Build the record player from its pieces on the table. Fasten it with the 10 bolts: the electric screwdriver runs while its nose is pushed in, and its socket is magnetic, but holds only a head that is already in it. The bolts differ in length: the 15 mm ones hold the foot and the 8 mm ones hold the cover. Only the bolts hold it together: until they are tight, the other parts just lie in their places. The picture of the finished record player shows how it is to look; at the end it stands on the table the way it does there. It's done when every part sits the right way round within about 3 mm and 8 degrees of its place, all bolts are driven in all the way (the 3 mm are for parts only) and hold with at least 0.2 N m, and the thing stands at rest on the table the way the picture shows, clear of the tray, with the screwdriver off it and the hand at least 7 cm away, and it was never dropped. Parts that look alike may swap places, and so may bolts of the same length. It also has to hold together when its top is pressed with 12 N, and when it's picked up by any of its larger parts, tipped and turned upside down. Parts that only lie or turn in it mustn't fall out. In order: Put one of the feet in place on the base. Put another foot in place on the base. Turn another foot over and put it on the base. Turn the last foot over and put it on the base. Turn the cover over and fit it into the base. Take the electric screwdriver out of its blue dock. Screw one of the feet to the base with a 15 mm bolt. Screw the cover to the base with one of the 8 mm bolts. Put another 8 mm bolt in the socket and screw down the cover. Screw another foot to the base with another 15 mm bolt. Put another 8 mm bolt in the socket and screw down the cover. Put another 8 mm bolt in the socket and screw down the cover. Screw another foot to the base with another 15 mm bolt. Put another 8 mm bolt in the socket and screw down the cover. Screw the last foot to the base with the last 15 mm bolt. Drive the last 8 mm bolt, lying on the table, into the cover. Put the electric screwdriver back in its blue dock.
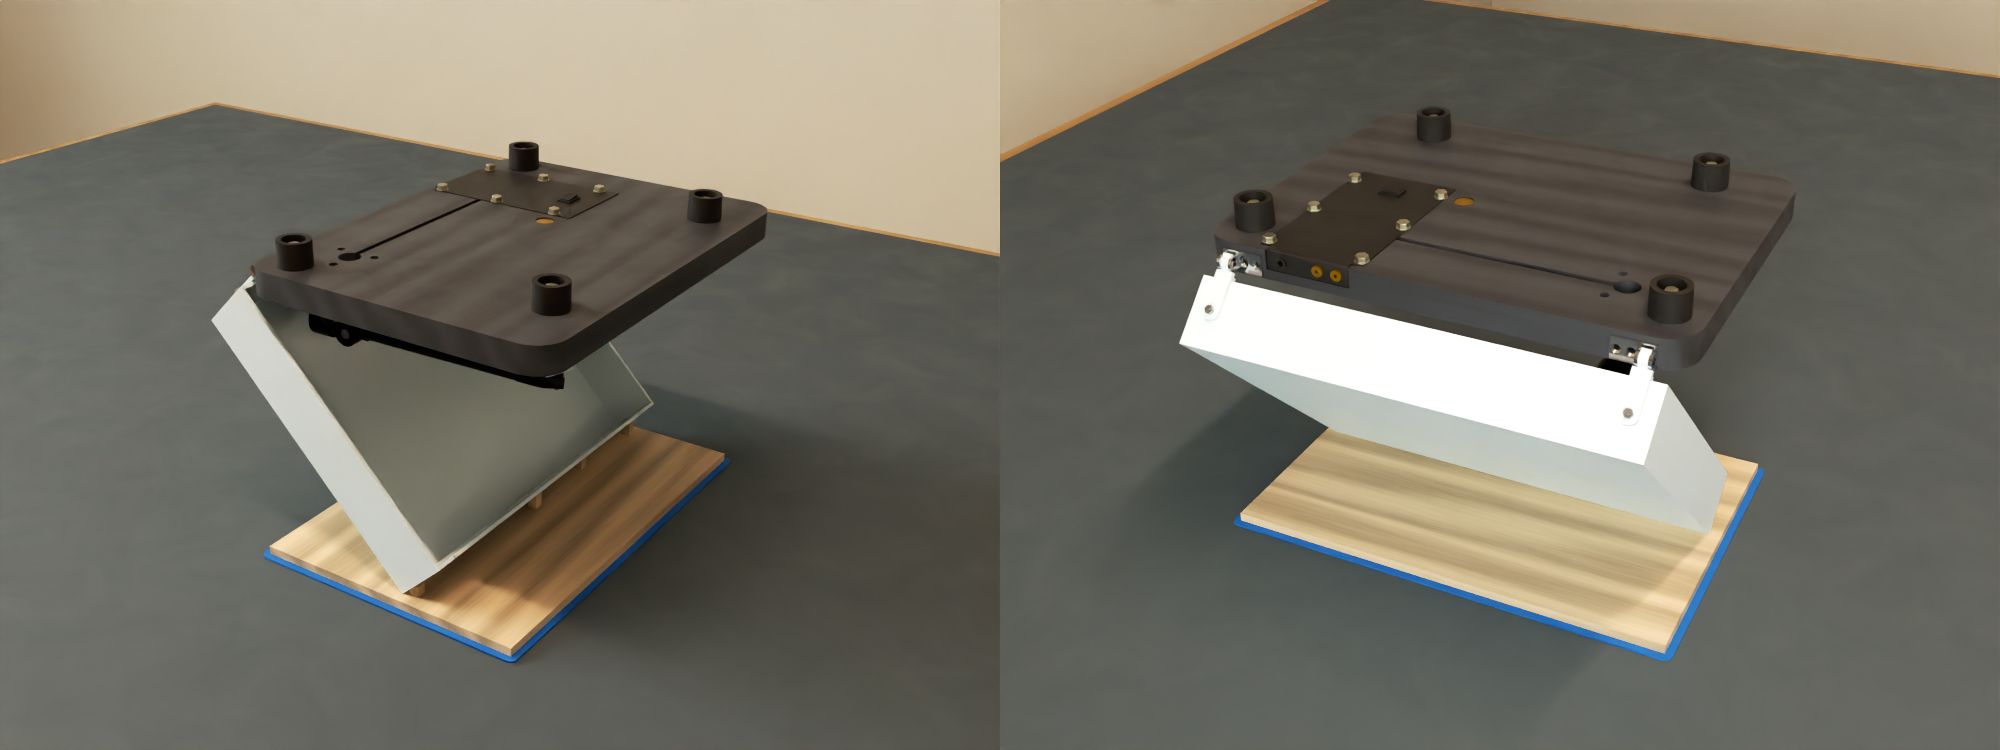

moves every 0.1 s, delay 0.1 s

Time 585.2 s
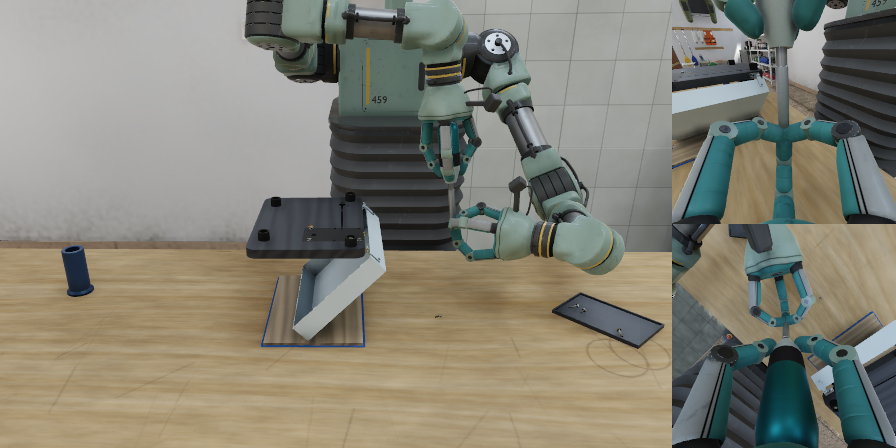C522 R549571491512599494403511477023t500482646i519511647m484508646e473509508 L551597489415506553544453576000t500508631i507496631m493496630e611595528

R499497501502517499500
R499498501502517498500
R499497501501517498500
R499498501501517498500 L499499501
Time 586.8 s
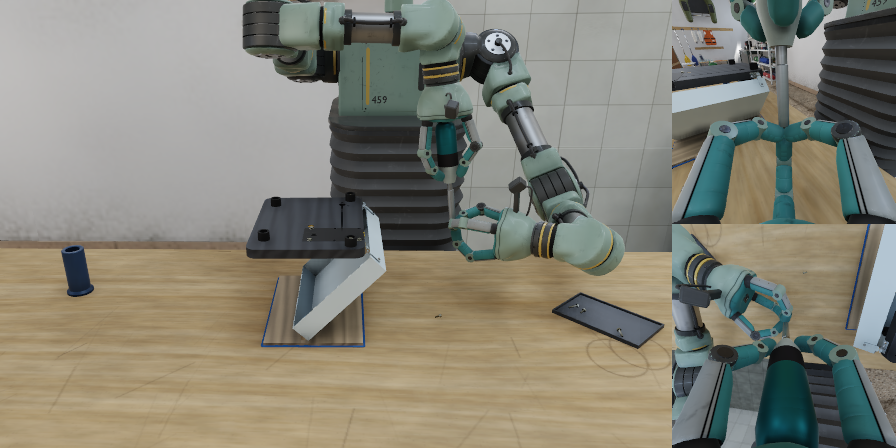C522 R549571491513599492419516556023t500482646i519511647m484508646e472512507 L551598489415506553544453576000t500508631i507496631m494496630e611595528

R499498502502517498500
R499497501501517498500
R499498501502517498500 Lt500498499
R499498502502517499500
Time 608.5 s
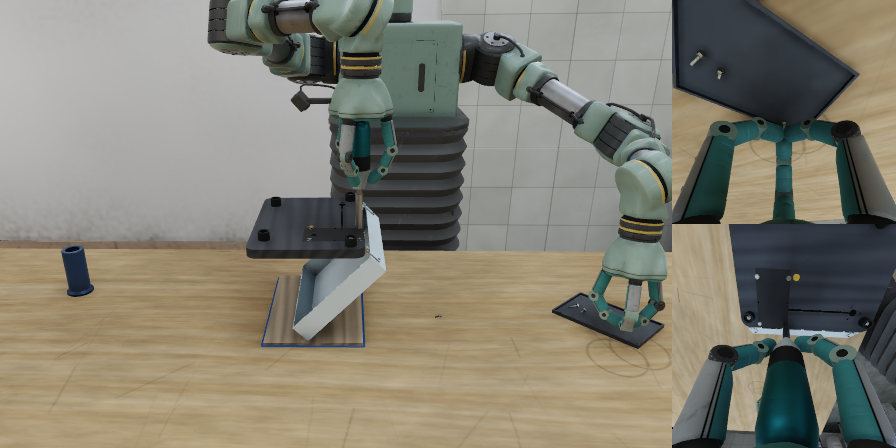C522 R509565462500600499548501588022t500482646i519511647m485508646e456511511 L613625446493598484599509514000t500508631i507496631m494496631e640566522

R499511501
hold
hold
hold
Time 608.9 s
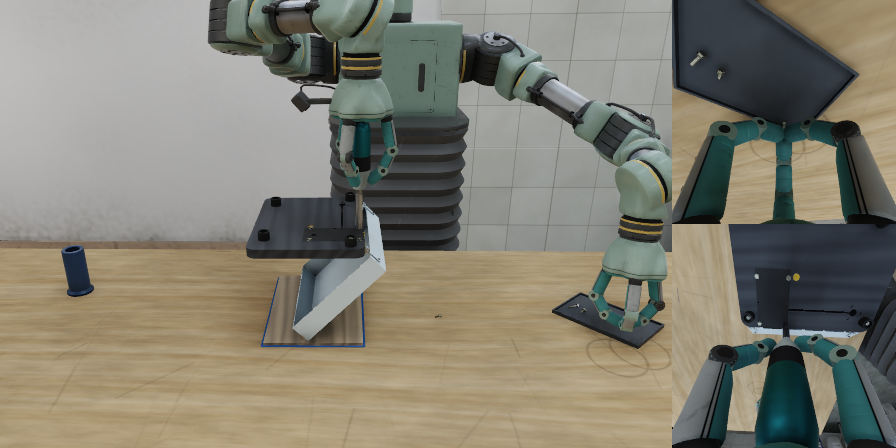C522 R509565462500600499548501588022t500482646i520510647m485508646e457511510 L613625446493598484599509514000t500508631i507496631m494496631e640566522

hold
hold
hold
hold
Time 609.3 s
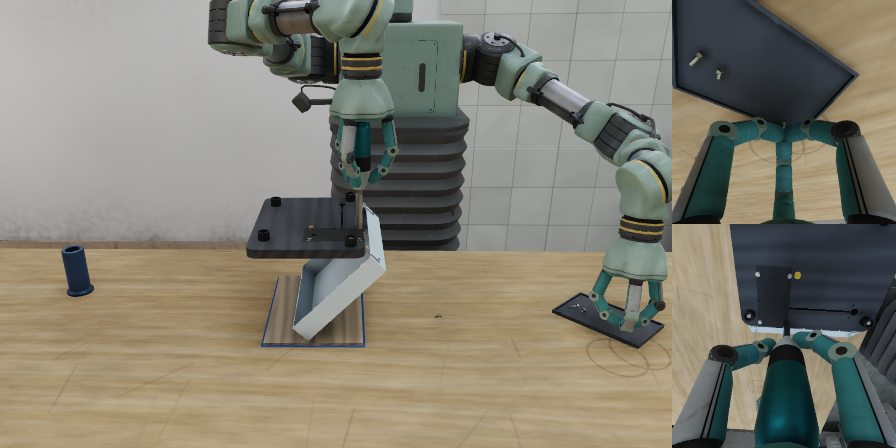C522 R509565462500600498547501588023t500482646i522507647m488510646e456511510 L613625446493598484599509514000t500508631i507496631m494496631e640566522

hold
hold
hold
hold
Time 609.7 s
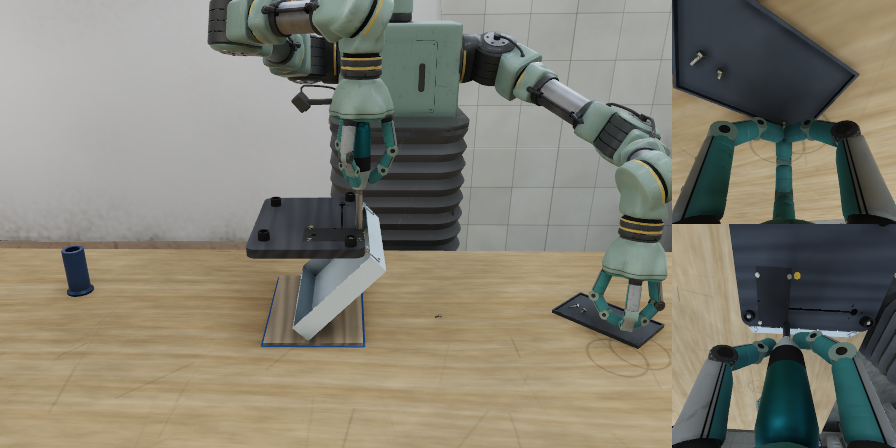C522 R509565462500600498548501588023t500482646i522507647m487510646e456511510 L613625446493598484599509514000t500508631i507496631m494496631e640566522

hold
hold
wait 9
R497508501 L498495501
R497503501 L497486502
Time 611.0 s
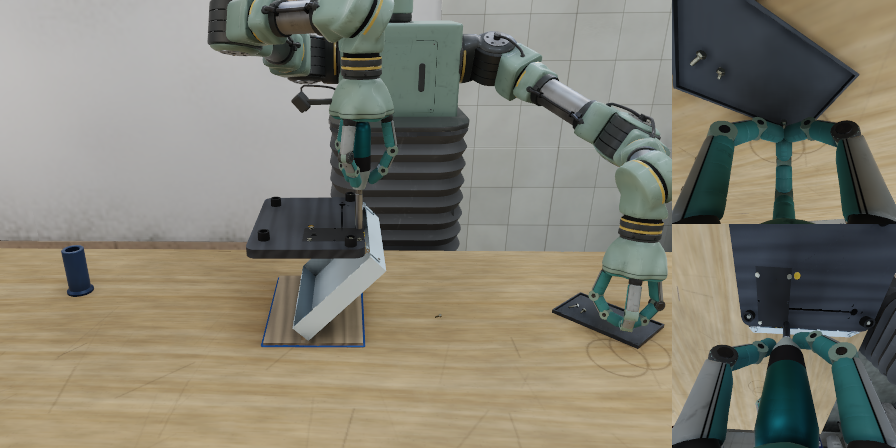C522 R509565462500600498548501588023t500482646i522507647m487510646e456511511 L613625446493598484599509514000t500508631i507496631m494496631e640566522

R497497501 L494479504500499502500
R498491502 L491477507502497504500
R499484502 L487480510505494508500
R500476503 L485483512508490511500
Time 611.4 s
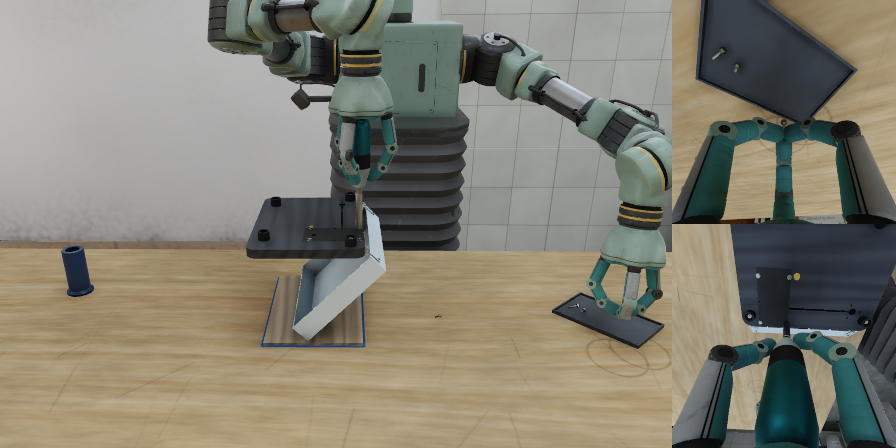C522 R509563462500600499548501588023t500482646i522508647m486510646e457510511 L611618447490598485598513517000t500508631i507496631m494496631e642563522

R504471505500499500500 L483487513510488514500
R512478511500496500500 L481489515512487515500
R518489514500493500500 L479491516513487515500
R521495514500492500500m530482475 L477492516514487514500
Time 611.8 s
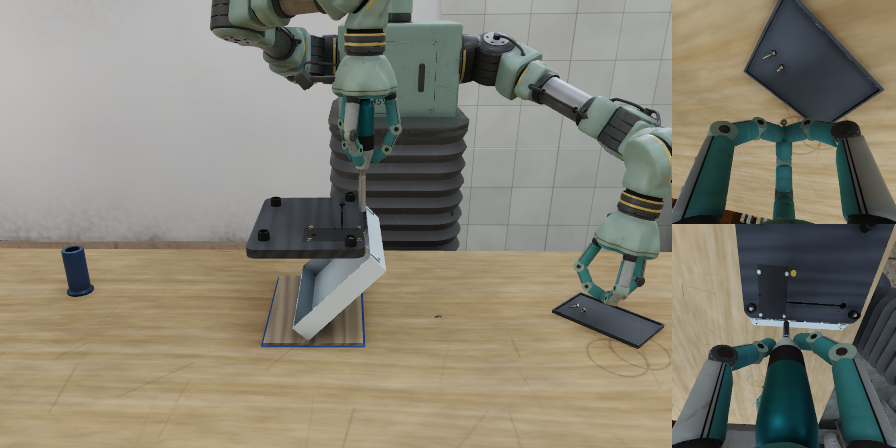C522 R512556465500600499544501590023t500482646i521508647m486509646e459505512 L604614452474597496591526534000t500508631i507496631m494496631e641563522

R521497514500492500500i464482474 L476492516514488513500
R523499515500492500500 L476492516514488513500
R524500517500492500500m530483475 L477491517515488513500
R524500518500492500500 L477492517516488512500
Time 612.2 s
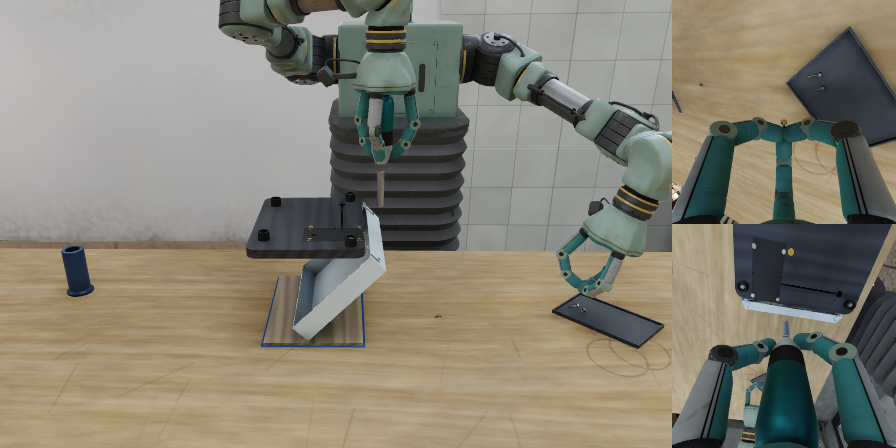C522 R521556469500600499536501593023t500482646i521508647m486510646e463504511 L596612457459591507580532552000t500508631i507496631m494496631e639565522

R524500518500492499500 L477492517517488512500
R524500517500492499500 L476492517517489511500
R525501517500492499500i465481474e516507495 L476492517517489511500
R525500517500491500500 L476492517518490510500
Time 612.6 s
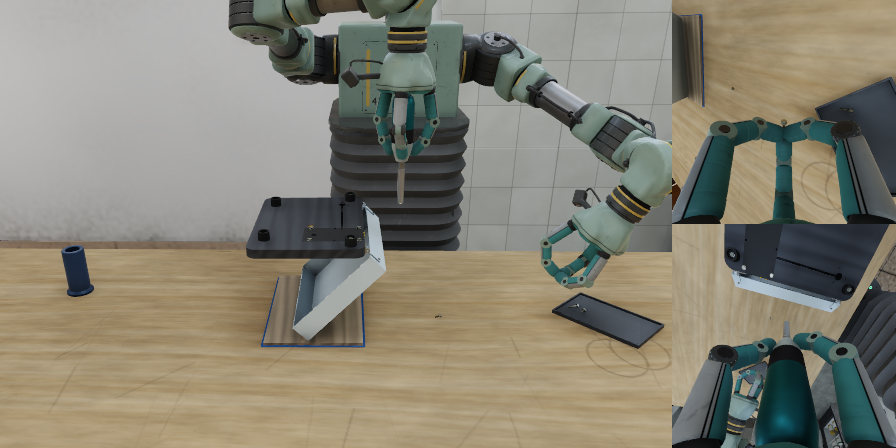C522 R529557475501600499526501597023t500482646i522508647m487510646e467505510 L588609463445582518567530568000t500508631i507496631m494496631e637568521

R525501517500491500500 L477493517519490510500
R525500517500491500500 L477493517519490510500
R524501516500492499500 L477493517519491510500
R523501516500492499500 L476493517520492509500
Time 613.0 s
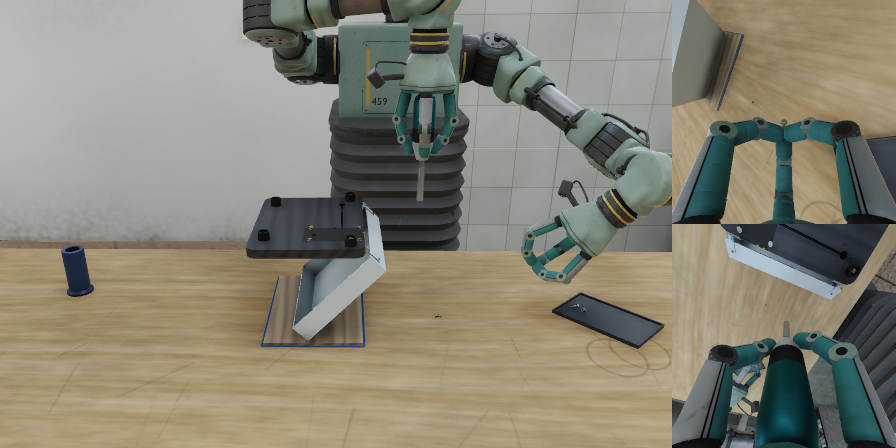C522 R538558480500600499516501599023t500482646i522507647m487510646e473506509 L580607469433569528555520581000t500508631i507496631m494496631e634572521

R521502515500492499500 L476492517520493508500
R520503514500492500500 L475493518521493508500
R517503512500493500500 L476492518521493508500
R515503511500494500500 L475492518521494508500
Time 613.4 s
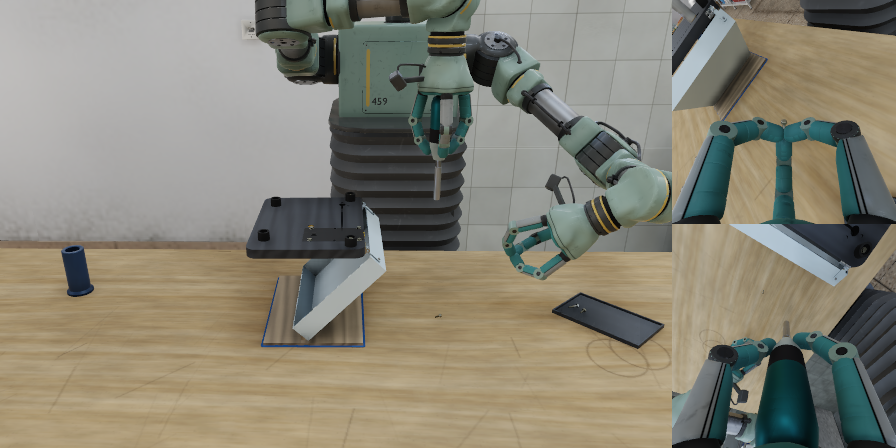C522 R546560484501600500507500600023t500482646i522507647m487510646e479507508 L571605475424554537546504589000t500508631i507496631m494496631e631577522

R511504509500494499500 L476492517521495507500
R509505508500495499500 L476493517522496507500
R508506507500496500500 L476493517522496506500
R507506506 L476493517523497506500
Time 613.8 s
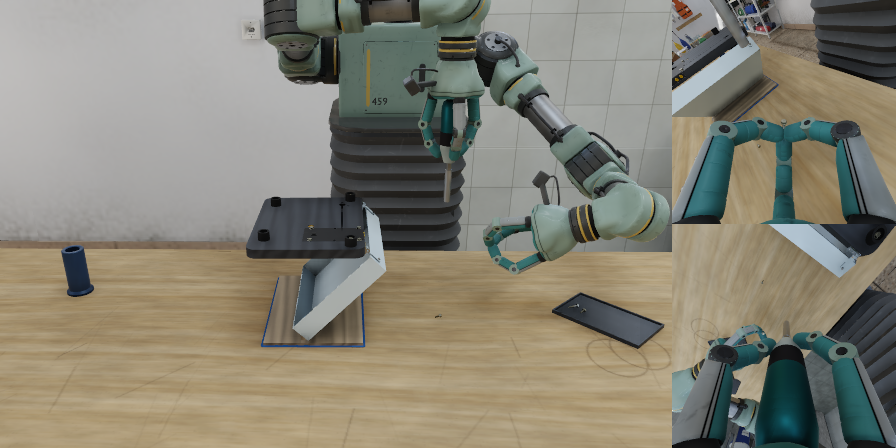C522 R550562487501600500500500600023t500482646i522507647m487510646e481508508 L563602480418536545542484589000t500508631i507496631m494496631e626583523

R505506505500499500500m530483475 L476493518522498506500
R504507504500499500500 L476494518523499506500
R503507504 L477494517522500505500
R502507503 L478494516520500505500e479517505
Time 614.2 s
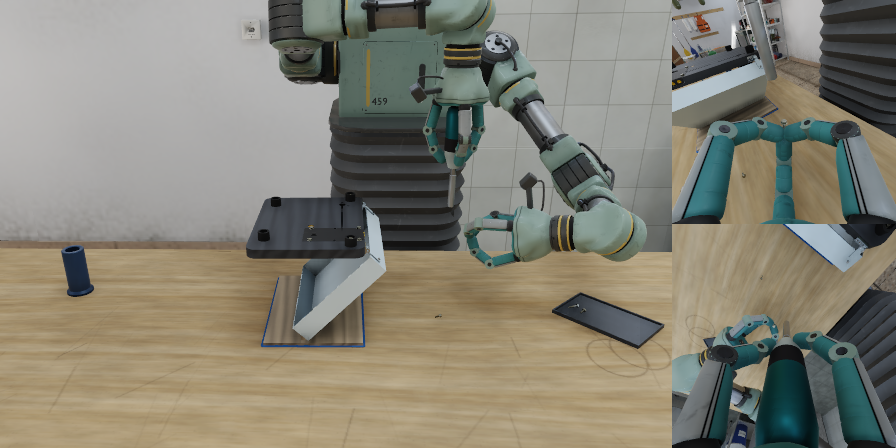C522 R552565488501600500499500600023t500482646i522507647m487510646e483510507 L555600486416517551542463583000t500508631i507496631m494496631e620589525

R501507503 L483494512515500504500
R500508502500499500500 L490496509509500502500
R499506502
R499503501 L499498502
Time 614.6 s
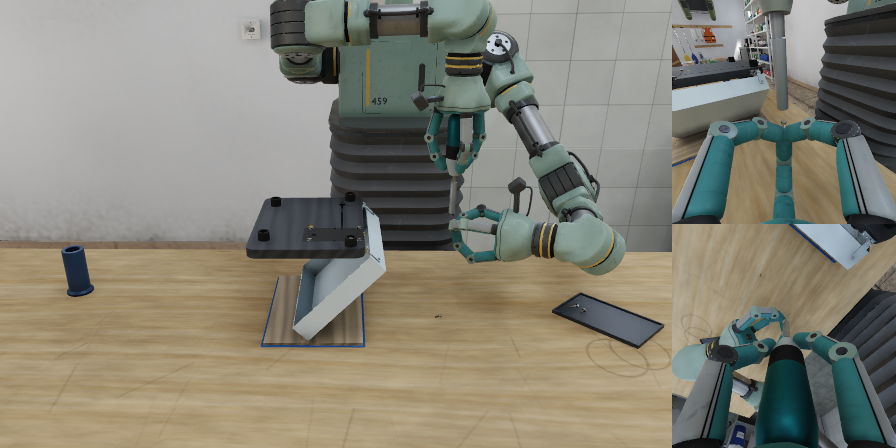C522 R552568489501600500498500600023t500482646i522507647m487510646e483512507 L551598489415508553544453577000t500508631i507496631m494496631e616593527

hold
hold
hold
hold
hold
hold
hold
hold
hold
hold
R499498502
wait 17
Rm530483475
hold
